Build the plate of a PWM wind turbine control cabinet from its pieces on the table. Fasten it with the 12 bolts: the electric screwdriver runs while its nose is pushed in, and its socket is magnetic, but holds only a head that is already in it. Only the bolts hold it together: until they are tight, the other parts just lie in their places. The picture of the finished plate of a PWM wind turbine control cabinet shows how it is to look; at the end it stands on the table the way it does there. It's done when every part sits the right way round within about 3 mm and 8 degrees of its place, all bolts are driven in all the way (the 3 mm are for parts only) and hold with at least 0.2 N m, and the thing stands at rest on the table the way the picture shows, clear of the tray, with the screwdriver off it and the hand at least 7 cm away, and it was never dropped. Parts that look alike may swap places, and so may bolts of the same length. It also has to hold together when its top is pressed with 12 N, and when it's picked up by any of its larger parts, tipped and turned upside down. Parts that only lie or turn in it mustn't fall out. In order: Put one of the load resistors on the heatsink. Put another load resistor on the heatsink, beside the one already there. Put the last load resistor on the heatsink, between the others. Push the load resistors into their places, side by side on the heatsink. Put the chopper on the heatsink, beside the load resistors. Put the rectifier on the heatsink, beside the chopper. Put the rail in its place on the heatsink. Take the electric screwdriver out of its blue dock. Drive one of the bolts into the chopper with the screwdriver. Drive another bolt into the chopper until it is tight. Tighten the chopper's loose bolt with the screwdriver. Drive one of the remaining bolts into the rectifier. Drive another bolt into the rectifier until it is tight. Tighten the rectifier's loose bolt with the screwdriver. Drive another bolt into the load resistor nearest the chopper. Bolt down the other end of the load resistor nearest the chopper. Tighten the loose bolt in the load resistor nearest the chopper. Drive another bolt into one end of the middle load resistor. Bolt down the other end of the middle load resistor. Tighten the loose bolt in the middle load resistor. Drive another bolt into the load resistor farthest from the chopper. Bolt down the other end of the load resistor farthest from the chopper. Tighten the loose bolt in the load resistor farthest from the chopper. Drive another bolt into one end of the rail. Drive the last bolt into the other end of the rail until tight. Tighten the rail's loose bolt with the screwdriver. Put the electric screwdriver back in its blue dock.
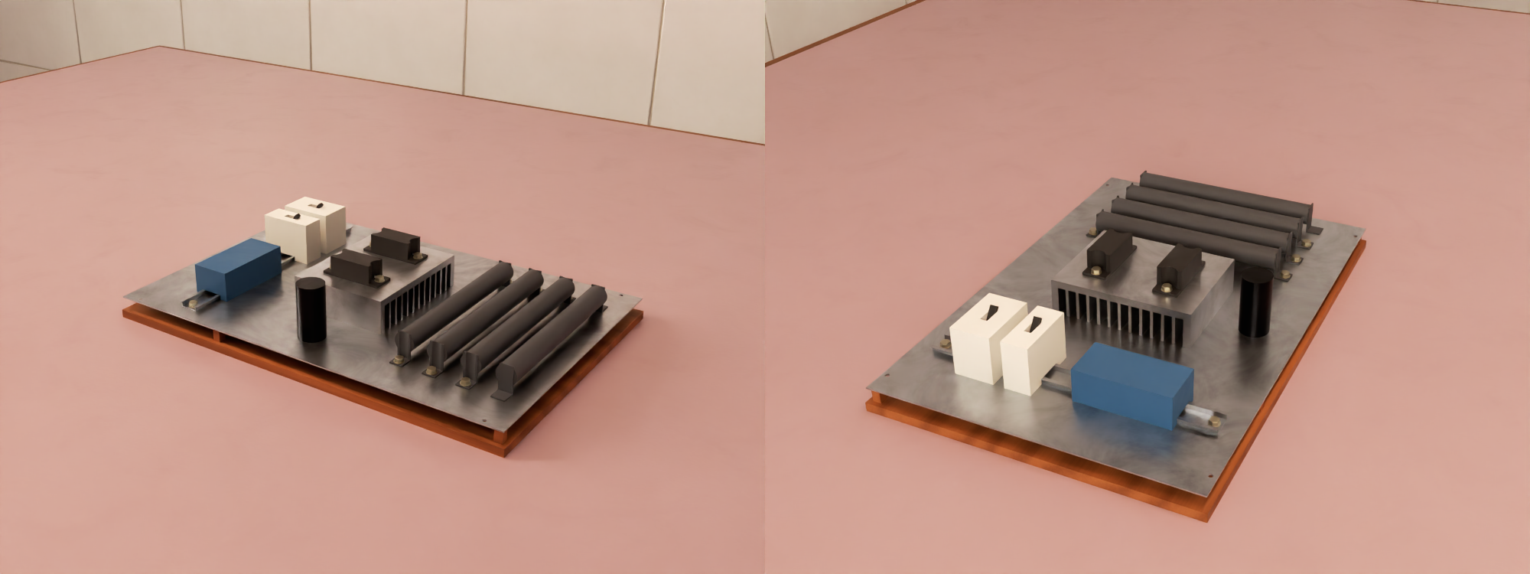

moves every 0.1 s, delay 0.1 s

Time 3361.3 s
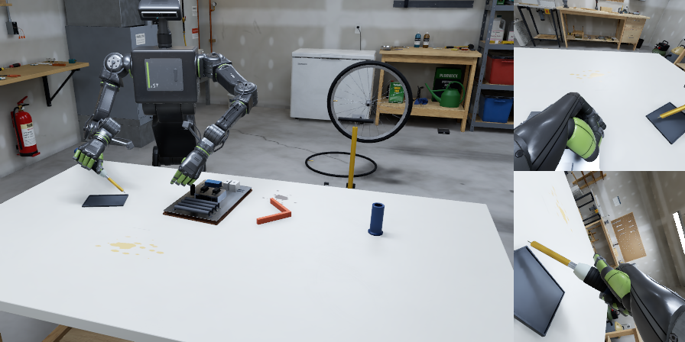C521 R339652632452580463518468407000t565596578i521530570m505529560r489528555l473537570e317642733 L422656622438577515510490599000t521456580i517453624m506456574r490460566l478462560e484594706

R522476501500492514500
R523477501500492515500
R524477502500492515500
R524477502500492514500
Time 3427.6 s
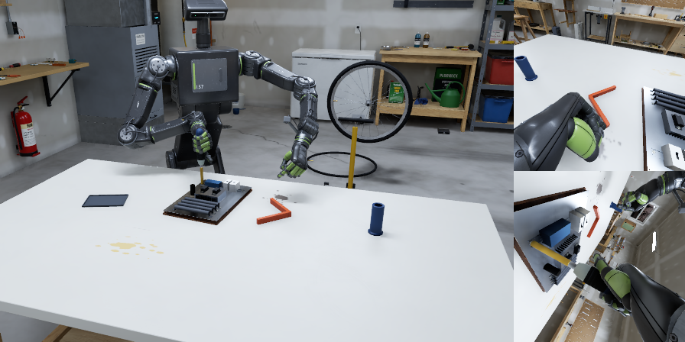C521 R434639653455526415589505454000t565596578i521531570m505529560r489528555l473537570e362639707 L518656639437577491474490596000t521456580i517453624m506456574r490460566l478462560e547594740

hold
hold
R500499500
R500500500
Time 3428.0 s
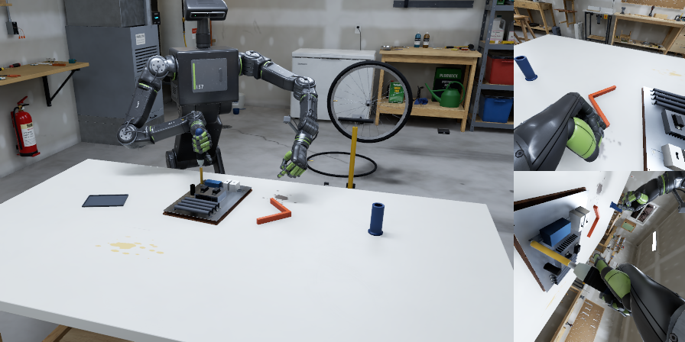C521 R434639653455526415589505454000t565597578i521531570m505529560r489528555l473537570e362639707 L518656639437577491474490596000t521456580i517453624m506456574r490460566l478462560e547594740

R500501500
R499502500
R499503500
R499504501
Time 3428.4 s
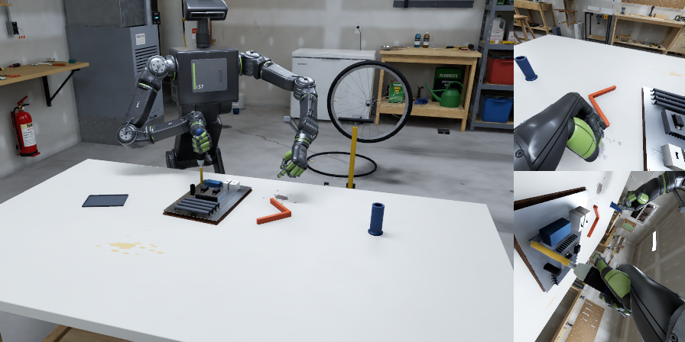C521 R434639652455526415589505454000t565597578i521531570m505529560r489528555l473537570e362639707 L518656639437577491474490596000t521456580i517453624m506456574r490460566l478462560e546594740

R499505501
R500505501
R499505500
hold
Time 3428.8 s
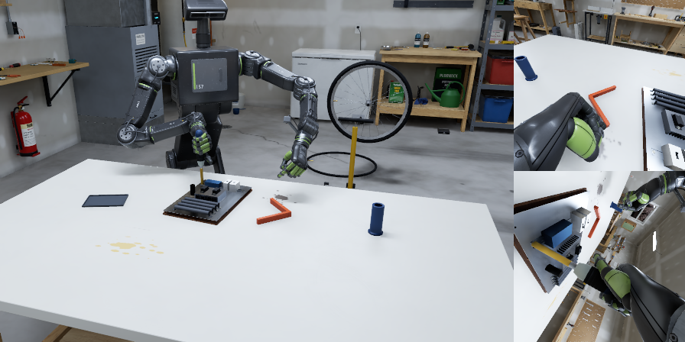C521 R434640652455527415589504454000t565597578i521531570m505529560r489528555l473537570e362639707 L518656639437577491474490596000t521456580i517453624m506456574r490460566l478462560e546594740

R499503501
hold
hold
hold
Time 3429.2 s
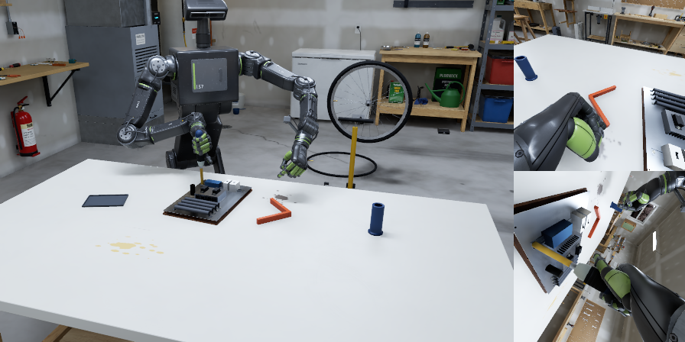C521 R434640652455527415589504454000t565597578i521531570m505529560r489528555l473537570e362639707 L518656639437577491474490596000t521456580i517453624m506456574r490460566l478462560e546594740

hold
hold
hold
hold
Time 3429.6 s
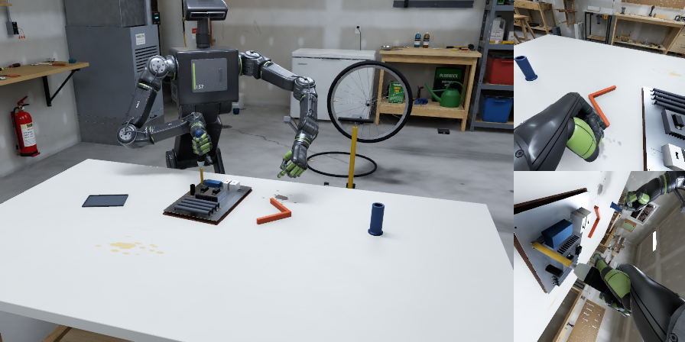C521 R434640652455527415589504454000t565597578i521531570m505529560r489528555l473537570e362639707 L518656639437577491474490596000t521456580i517453624m506456574r490460566l478462560e546594740

hold
hold
hold
hold
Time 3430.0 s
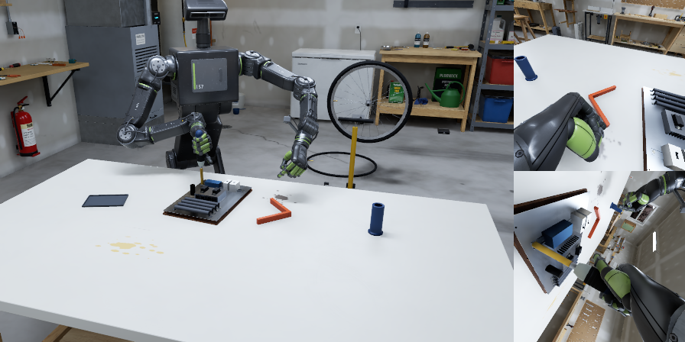C521 R434640652455527415589504455000t565597578i521531570m505529560r489528555l473537570e361639707 L518656639437577491474490596000t521456580i517453624m506456574r490460566l478462560e546594740

hold
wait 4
R499501501
R500497502
R500494502
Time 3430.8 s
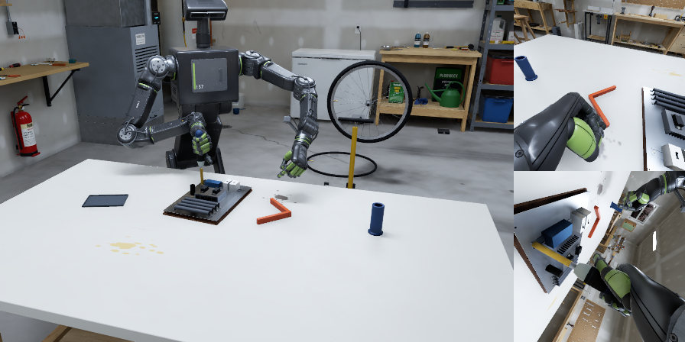C521 R434640652455527415589504454000t565597578i521531570m505529560r489528555l473537570e362639707 L518656639437577491474490596000t521456580i517453624m506456574r490460566l478462560e546594740

R500494503
R500493503
R500494502
R500495501
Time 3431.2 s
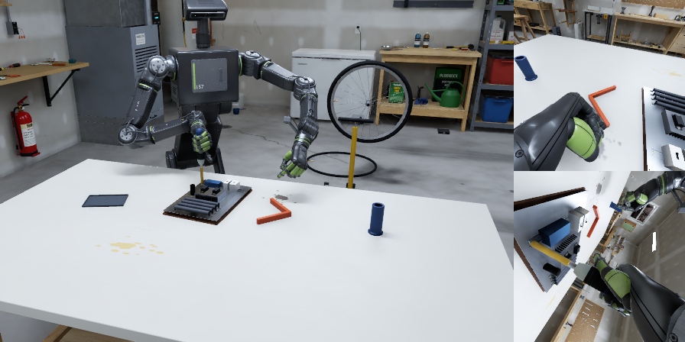C521 R434638653455526415589505454000t565597578i521531570m505529560r489528555l473537570e362639707 L518656639437577492474490596000t521456580i517453624m506456574r490460566l478462560e547594740

R500493501
R500491501
R500488501
R500487501
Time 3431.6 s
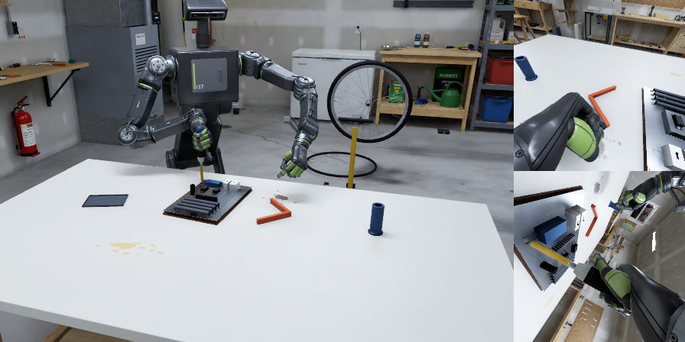C521 R434635653455526415589505454000t565597578i521531570m505529560r489528555l473537570e363639706 L518656639437577491474490596000t521456580i517453624m506456574r490460566l478462560e547594740

R500491501
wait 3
R499499501
hold
hold
